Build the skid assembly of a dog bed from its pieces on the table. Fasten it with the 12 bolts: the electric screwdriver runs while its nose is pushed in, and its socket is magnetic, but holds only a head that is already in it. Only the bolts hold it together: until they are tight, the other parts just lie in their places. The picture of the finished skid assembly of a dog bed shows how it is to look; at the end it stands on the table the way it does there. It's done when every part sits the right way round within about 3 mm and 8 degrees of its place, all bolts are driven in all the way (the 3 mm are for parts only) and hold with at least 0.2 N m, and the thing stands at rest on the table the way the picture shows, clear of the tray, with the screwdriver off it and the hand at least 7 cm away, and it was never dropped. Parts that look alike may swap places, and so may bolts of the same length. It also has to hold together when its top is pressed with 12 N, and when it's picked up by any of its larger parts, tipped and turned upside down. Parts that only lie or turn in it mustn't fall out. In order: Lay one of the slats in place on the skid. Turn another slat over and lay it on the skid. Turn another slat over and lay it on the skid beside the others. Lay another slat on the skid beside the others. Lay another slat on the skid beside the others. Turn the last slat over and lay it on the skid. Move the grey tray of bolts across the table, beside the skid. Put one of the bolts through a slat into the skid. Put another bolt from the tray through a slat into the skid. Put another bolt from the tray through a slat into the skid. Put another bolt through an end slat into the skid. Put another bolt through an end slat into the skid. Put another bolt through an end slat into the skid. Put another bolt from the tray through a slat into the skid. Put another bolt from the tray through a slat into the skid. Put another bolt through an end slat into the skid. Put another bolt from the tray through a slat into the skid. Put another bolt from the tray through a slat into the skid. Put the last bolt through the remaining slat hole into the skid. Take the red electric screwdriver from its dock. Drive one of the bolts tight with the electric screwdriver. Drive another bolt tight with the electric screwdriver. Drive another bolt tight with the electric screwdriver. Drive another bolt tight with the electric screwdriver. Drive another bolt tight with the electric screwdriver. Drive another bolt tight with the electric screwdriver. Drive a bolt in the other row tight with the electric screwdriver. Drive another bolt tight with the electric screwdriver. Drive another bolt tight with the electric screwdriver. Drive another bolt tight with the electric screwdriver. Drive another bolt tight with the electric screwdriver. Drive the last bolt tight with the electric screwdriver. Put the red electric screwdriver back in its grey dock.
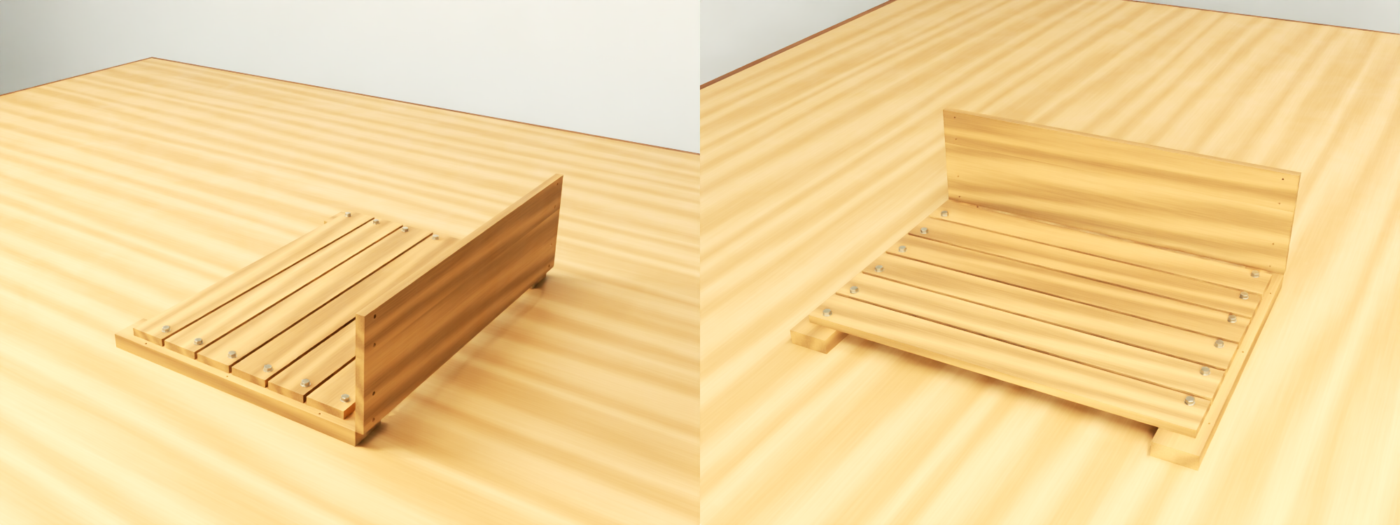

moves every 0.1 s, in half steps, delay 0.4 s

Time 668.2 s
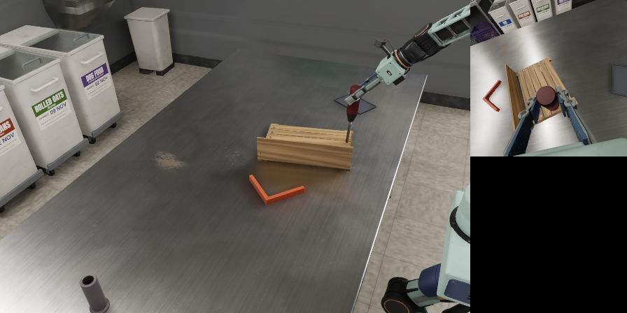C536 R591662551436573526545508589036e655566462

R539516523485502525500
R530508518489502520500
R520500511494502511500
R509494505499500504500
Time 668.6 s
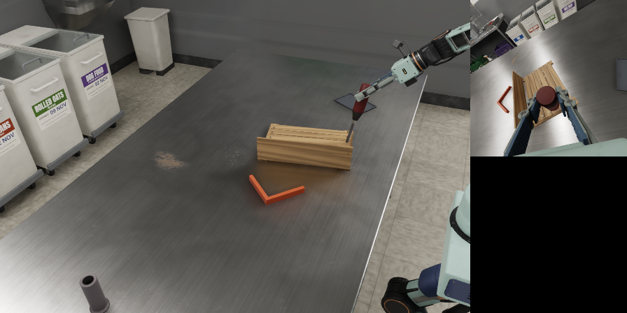C536 R600664556422560517541528587036e667579469

R502496501499500502500
hold
hold
hold
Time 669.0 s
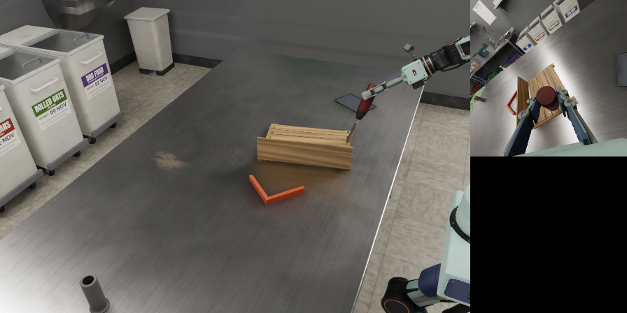C536 R605665559417554515539537585036e670586472

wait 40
R502492501
R497484495501500498500
R481478481504500489500
R462474468508500477500
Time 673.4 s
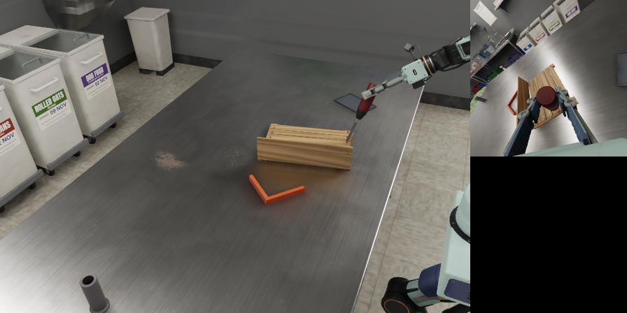C536 R605665559417553515538537585036e671586473

R448474459512500470500
R447478457515500467500
R449482456516500470500
R453486459518498472500
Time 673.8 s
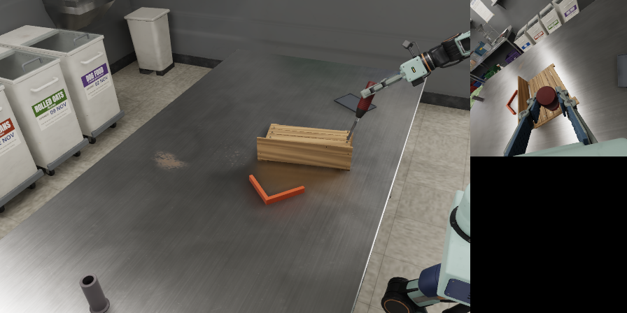C536 R602662557420558516541533585036e669582470

R460492468516498478500
R470496477511498485500
R485498489505498491500
hold
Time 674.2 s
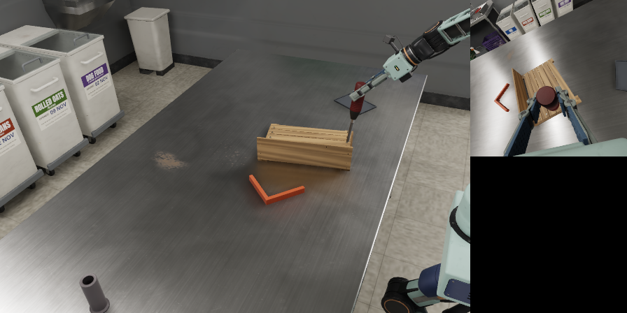C536 R591658548436572525547512588036e656564459

hold
hold
R501498498
hold
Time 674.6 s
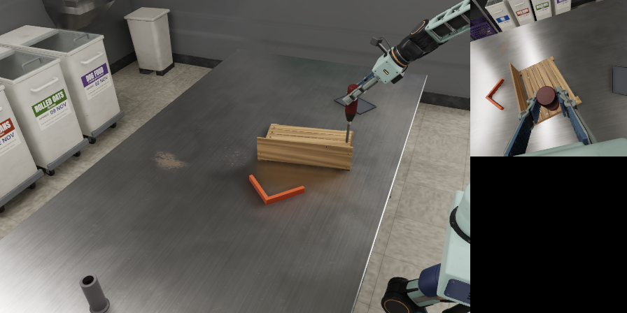C536 R585658544443577529546500589036e648557453

hold
hold
hold
hold
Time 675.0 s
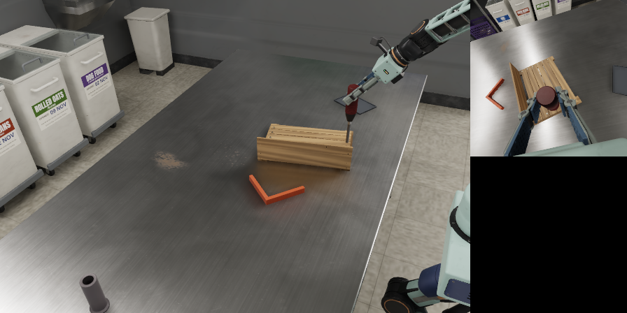C536 R585658544443577529546500589036e648557453

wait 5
R499500496
R499502491
R498504487
R499504489
R499504491
R500504494
R499504496
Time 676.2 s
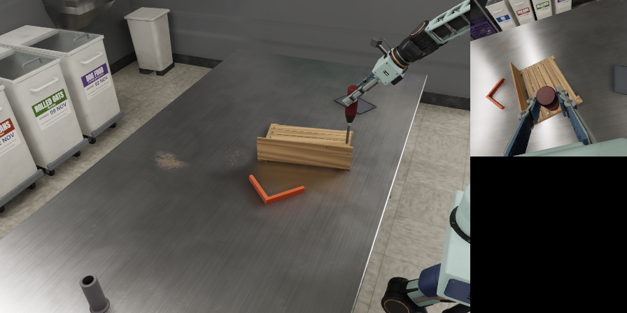C536 R585659542443577529546500589036e648557453

R501504498
R500504500
hold
R500506500
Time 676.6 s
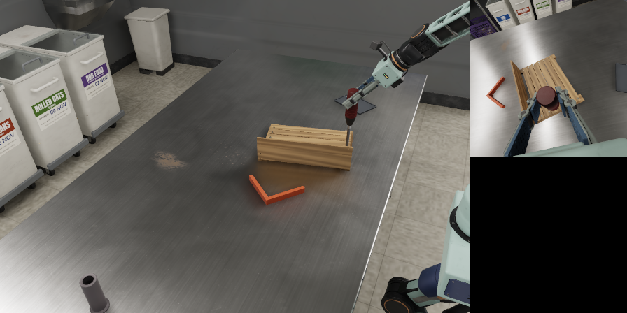C536 R585660541443577529546500589036e649557452

R500508500
R501510498
R501512498
R500512500
hold
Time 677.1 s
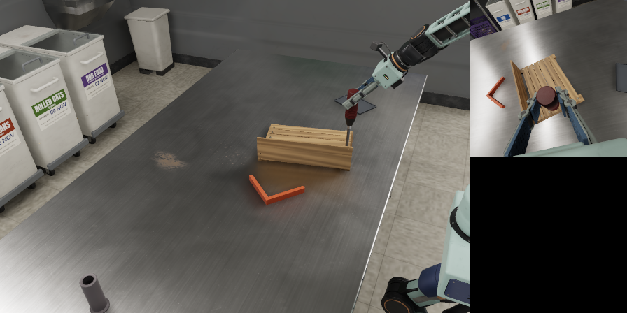C536 R585661541443577529546500589036e649557453

hold
hold
R500508500
hold
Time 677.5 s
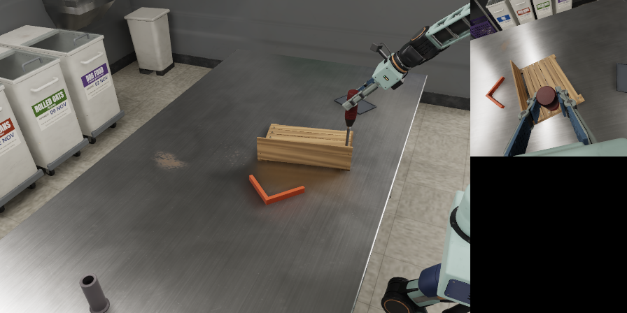C536 R585661541443576530546500589036e650558453

R500510500
hold
hold
hold
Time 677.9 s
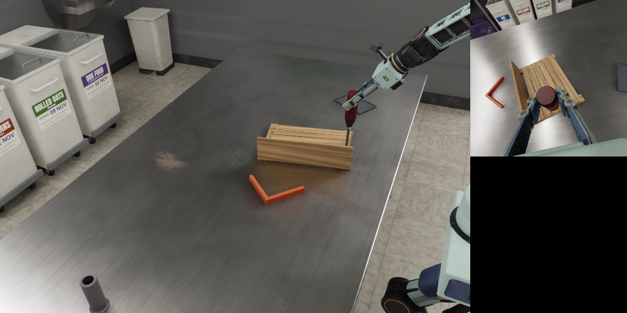C536 R585662541443577529546500589036e650558453

hold
hold
R501510498
hold
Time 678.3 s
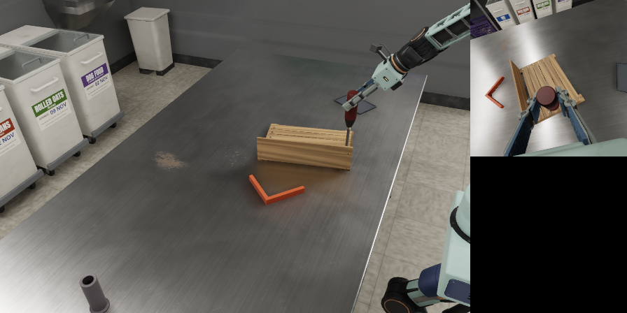C536 R585662541443577529546500589036e650558454

hold
hold
R500510500
hold
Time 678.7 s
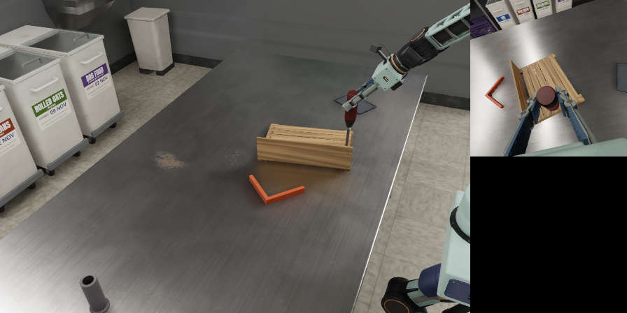C536 R585662541443577529546500589036e650558454

hold
hold
R503510499
hold
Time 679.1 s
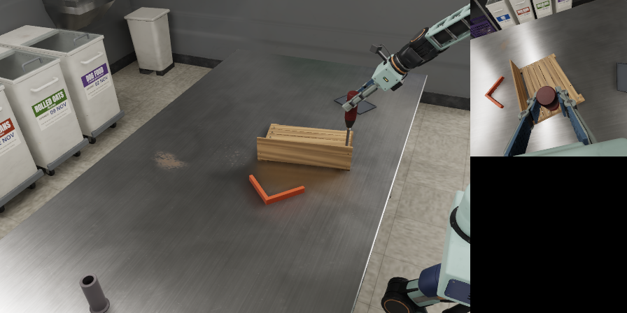C536 R585662541443577529546500589036e650558454

hold
hold
R500510500
hold
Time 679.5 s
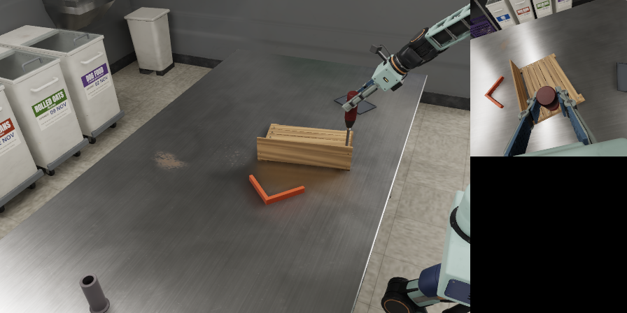C536 R585662541443576529546500589036e650558454

R500510500
hold
R500510500
hold
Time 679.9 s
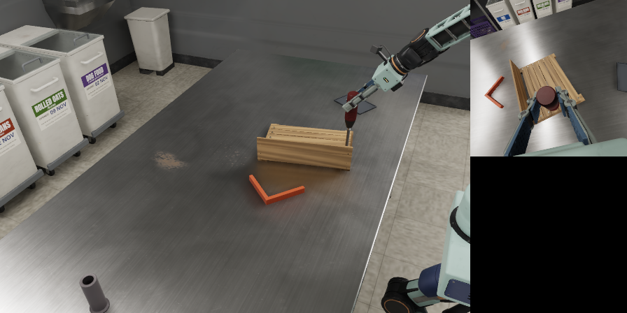C536 R585663541443576529546500589036e650558454

hold
R501510498
hold
R500510500
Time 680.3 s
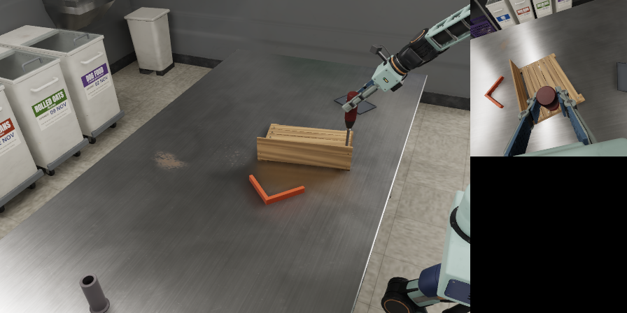C536 R585663541443577529546500589036e650558454

R500510500
hold
hold
hold
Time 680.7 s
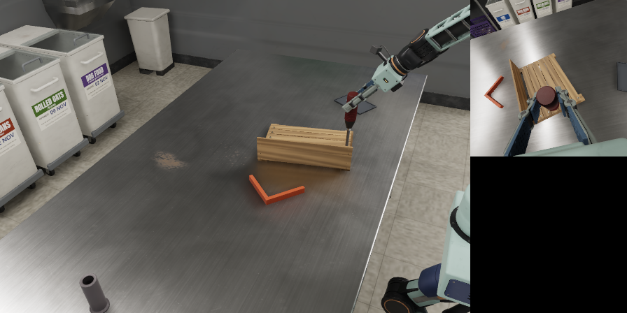C536 R585663541443576529546500589036e650559454

hold
hold
hold
hold
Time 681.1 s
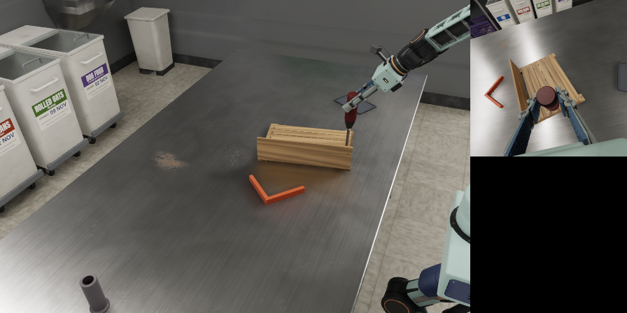C536 R585663541443577529546500589036e650559454

hold
hold
R504506501497500501500
R511498506496500507500
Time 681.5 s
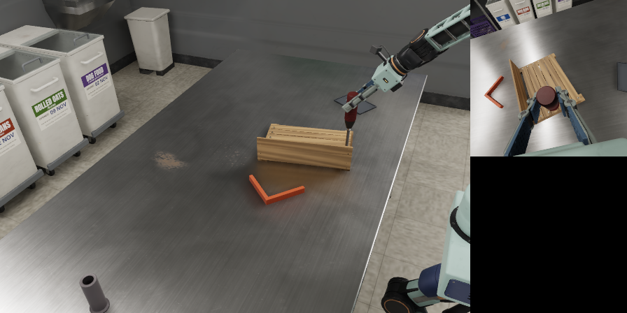C536 R585663541443577529546500589036e650559454

R521496511491500514500
R532500517487500521500
R539504522485500525500
R543508523484502528500
R543510523484502528500
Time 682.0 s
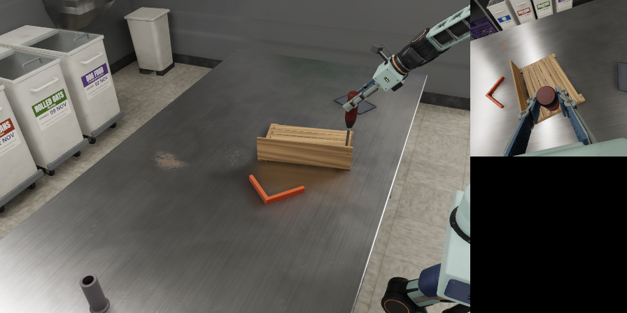C536 R586662541441576528546502589036e652559455

R543514523485500527500
R537510521486500523500
R528504516490502516500
R518496508495502509500
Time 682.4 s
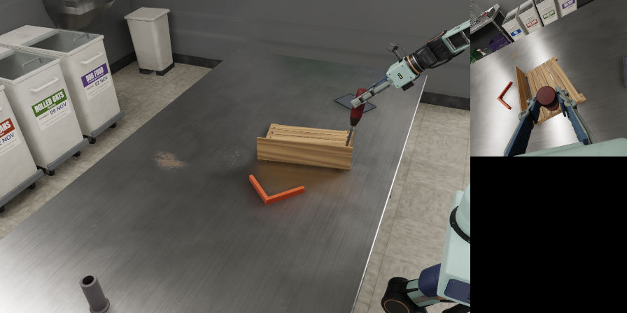C536 R595663547426565520543522587036e666572463

hold
hold
hold
hold
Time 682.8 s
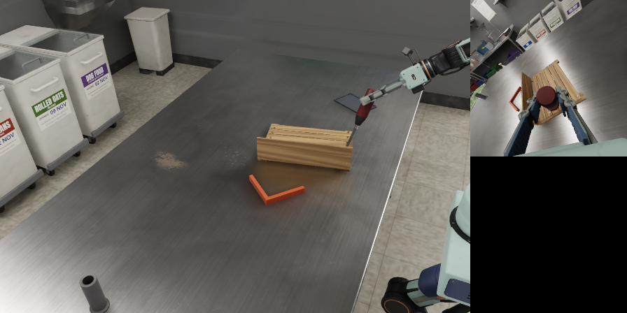C536 R602665550418555514539536585036e671580467

hold
hold
hold
hold
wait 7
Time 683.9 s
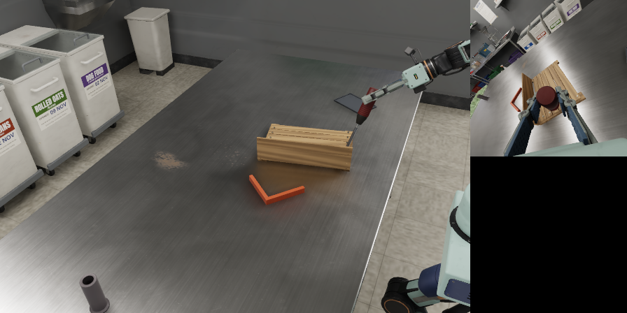C536 R603665551417554514538537585036e672581468

R502496501
R500492500
R494484494501500496500
R473478478504500487500
R457474465510502476500
R448474455514500471500
R448478453515498469500
R449484458516498470500
